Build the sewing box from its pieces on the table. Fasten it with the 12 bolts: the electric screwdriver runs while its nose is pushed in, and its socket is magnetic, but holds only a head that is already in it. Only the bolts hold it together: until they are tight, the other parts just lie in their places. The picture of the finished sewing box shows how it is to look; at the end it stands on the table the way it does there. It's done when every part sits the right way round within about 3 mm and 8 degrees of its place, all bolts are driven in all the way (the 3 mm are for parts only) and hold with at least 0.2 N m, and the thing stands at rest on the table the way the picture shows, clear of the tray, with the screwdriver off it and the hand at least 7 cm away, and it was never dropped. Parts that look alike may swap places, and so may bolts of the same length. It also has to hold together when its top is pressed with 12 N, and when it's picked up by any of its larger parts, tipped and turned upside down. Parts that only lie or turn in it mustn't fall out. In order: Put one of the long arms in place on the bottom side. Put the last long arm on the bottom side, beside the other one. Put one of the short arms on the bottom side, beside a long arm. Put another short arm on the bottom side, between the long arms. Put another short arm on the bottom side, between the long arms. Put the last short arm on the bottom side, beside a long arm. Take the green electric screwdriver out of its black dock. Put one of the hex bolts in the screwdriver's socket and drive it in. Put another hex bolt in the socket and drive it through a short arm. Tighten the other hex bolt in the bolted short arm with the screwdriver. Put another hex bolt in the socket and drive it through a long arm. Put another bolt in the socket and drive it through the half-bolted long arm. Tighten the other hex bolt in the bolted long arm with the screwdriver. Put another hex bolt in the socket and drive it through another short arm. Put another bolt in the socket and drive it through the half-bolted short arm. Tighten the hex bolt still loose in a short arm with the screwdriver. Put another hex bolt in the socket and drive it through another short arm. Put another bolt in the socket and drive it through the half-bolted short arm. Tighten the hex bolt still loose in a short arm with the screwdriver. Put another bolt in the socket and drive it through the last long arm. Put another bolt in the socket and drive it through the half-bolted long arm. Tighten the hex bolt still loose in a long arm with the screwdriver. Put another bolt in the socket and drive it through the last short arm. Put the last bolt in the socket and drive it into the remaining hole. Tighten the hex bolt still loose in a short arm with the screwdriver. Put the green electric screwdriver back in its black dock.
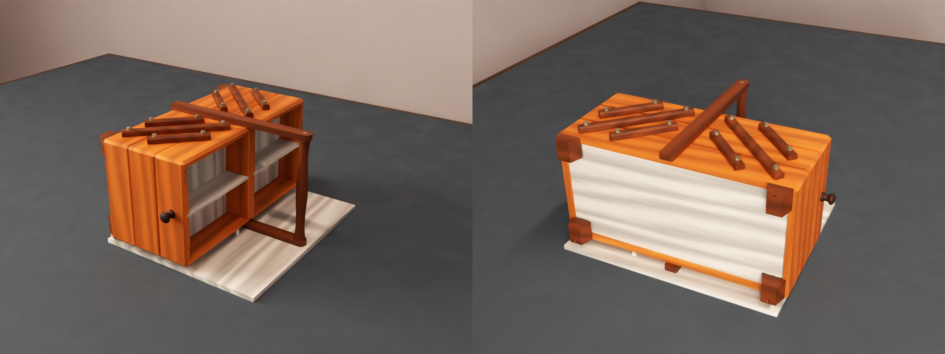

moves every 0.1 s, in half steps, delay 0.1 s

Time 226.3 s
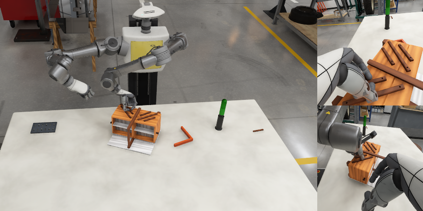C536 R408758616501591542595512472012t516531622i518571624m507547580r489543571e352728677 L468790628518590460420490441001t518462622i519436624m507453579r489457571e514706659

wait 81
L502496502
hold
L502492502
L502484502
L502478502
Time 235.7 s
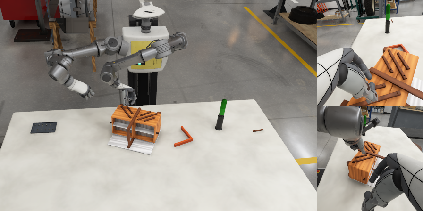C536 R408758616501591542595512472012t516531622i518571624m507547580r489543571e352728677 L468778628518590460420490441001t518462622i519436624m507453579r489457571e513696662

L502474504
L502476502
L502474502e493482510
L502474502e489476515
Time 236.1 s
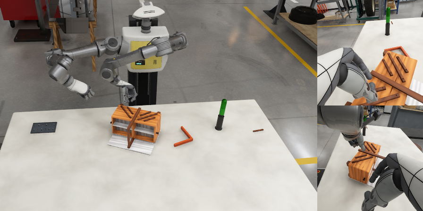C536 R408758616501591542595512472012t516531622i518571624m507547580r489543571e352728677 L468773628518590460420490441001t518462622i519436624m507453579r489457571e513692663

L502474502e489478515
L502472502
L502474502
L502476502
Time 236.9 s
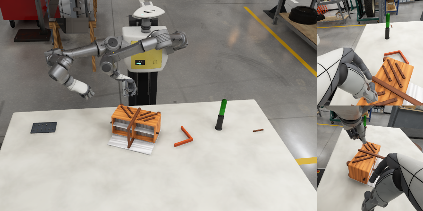C536 R408758616501591542595512472012t516531622i518571624m507547580r489543571e352728677 L468762628518590460420490441001t518462622i519436624m507453579r489457571e513684667

L502474502
L500476502
L502476502
L502474502
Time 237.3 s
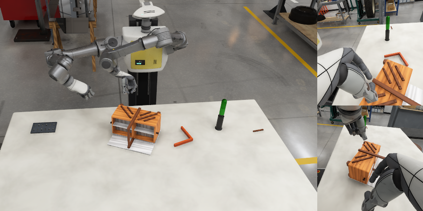C536 R408758616501591542595512472012t516531622i518571624m507547580r489543571e352728677 L468757628518590460420490441001t518462622i519436624m507453579r489457571e514682668

L502476502
L502480502e493494508
L502486502
L502492504
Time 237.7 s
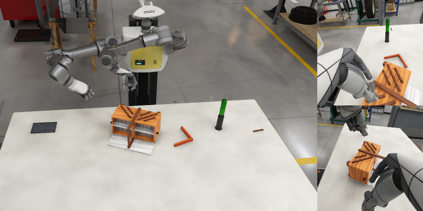C536 R408758616501591542595512472012t516531622i518571624m507547580r489543571e352728677 L468753628518590460420490441001t518462622i519436624m507453579r489457571e514680669

hold
hold
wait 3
L502498500498498504500
L509496493495490510500e515510489
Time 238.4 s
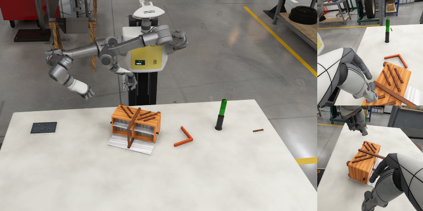C536 R408758616501591542595512472012t516531622i518571624m507547580r489543571e352728677 L468753627518590460421489440001t518462622i519436624m507453579r489457571e514680669

L517492481495478518500e534518478
L526490468492468526500e552524469
L537486456490456531500e570530465
L554484445490442535500e589538460
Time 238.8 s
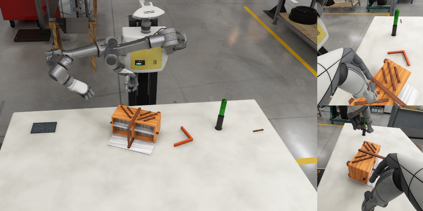C536 R408758616501591542595512471012t516531622i518571624m507547580r489543571e352728677 L474750618511590457446470422001t518462622i519436624m507453579r489457571e527683663

L574486435491428540500e609550459
L599490424493414542500e627560464
L628496418495400542500e642572473
L660502418501388540500e653582488
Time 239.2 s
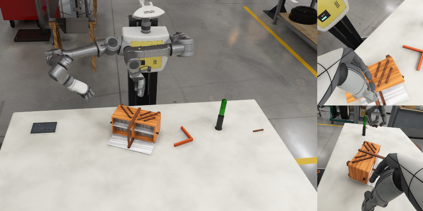C536 R408758616501591542595512471012t516531622i518571624m507547580r489543571e352728677 L494748602512591460508459409001t518462622i519436624m507453579r489457571e555695656

L690510422507378539500e660590506
L719520432514370535500e665594527
L744530452520364531500e663594549
L764538475526362530500e658590570
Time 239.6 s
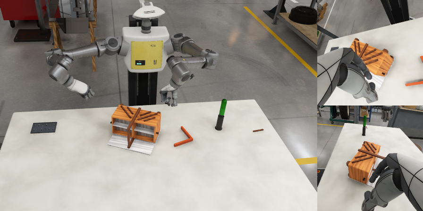C536 R408758616501591542595512471012t516531622i518571624m507547580r489543571e351728678 L551755589514598489594483471001t518462622i519436624m507453579r489457571e592715663

Re505506492 L777540500528362528500e646582592
L783538527530362526500e633566609
L779532552530366524500e617554618
Re505498492 L766514574527376522500e600534623
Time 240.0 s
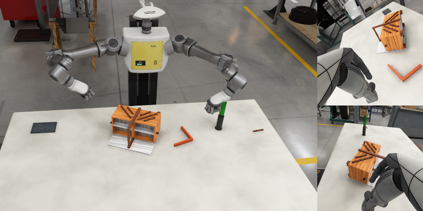C536 R408758616501591542595512471012t516531622i518571624m507547580r489543571e352730677 L604763598493599515583497556001t518462622i519436624m507453579r489457571e623729687

L749502590523384522500e582520624
L726486601519392519500e566502619
L698478605515404515500
L668466599511414513500e536484595
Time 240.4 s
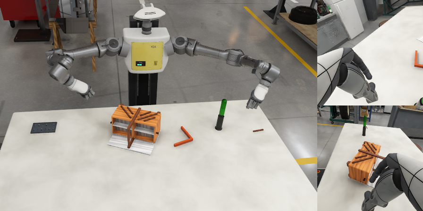C536 R409758616501591542595512471012t516531622i518571624m507547580r489543571e352728678 L651760621465593512515493599001t518462622i519436624m507453579r489457571e638730714

Re504502494 L636462589507428511500
L605462575504444506500e516484559
Re502498494 L576462559502458504500
L549474543502470502500
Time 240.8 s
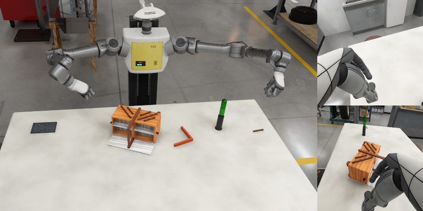C536 R409758616501591542595512472012t516531622i518571624m507547580r489543571e352728677 L676751638456590495468489594001t518462622i519436624m507453579r489457571e643726730

L523486522500484500500e501500510
Re502504494 L506494506500496500500
L498498502e501506492
Re502494498
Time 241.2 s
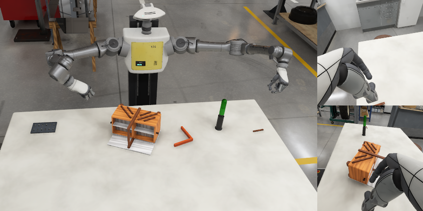C536 R408758616501591542595512471012t516531622i518571624m507547580r489543571e352727677 L678750639456590493464489593001t518462622i519436624m507453579r489457571e643725732

Le498508494
hold
hold
L496496502
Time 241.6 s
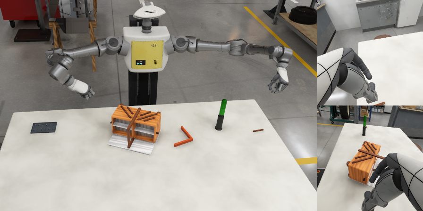C536 R409758616501591542595512472012t516531622i518571624m507547580r489543571e352728677 L678751640456590494464489593001t518462622i519436624m507453579r489457571e643725732

L498490502
L500486502
L500498504
L501528508
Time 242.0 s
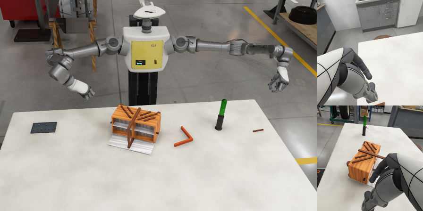C536 R408758616501591542595512472012t516531622i518571624m507547580r489543571e352728677 L679750640456590494464489593001t518462622i519436624m507453579r489457571e643725732

L503558510
L507582511
L509594511t500503500i500497500
L507598511t499507500i499494500
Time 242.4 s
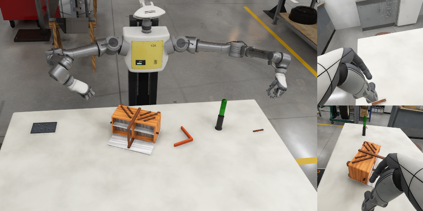C536 R409758616501591542595512471012t516531622i518571624m507547580r489543571e352728677 L680766642456590494464489593002t518462622i519436624m507453580r489457571e644732736

L505598512t499507500i499493500
L507598512
L509598513e496542500
L511598513
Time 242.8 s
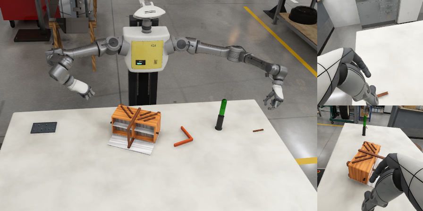C536 R409758616501591542595512471012t516531622i518571624m507547580r489543571e352728677 L683791644456590494464489593012t516469622i518429624m507453580r489457571e643741738

L511598511
L511598511
L511594511
L509588511
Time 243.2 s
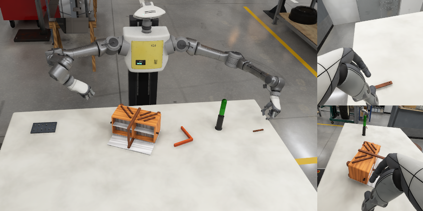C536 R409758616501591542595512471012t516531622i518571624m507547580r489543571e352728677 L686813646456589494464489593012t516469622i518429624m507453580r489457571e641752734

L505570508
L502540506
L500516504
hold
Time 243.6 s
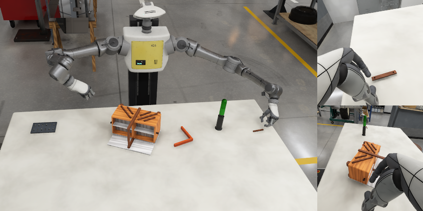C536 R409758616501591542595512472012t516531622i518571624m507547580r489543571e352728677 L686821647456590494464489593012t516469622i518429624m507453580r489457571e639757732

hold
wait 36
Lt500501500
L494500500t499504500i499496499
L486502495t499505500
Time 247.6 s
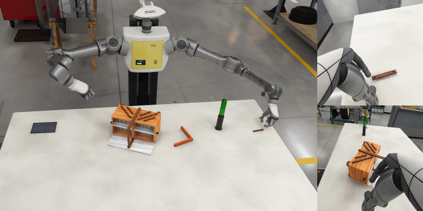C536 R409758616501591542595512472012t516531622i518571624m507547580r489543571e352728677 L686822646456590494464489593015t516471622i517427624m507453580r489457571e639758732

L475506486500502500500
L465510480i500498500
L463510480500502500500e498506500
L467510482500504498500
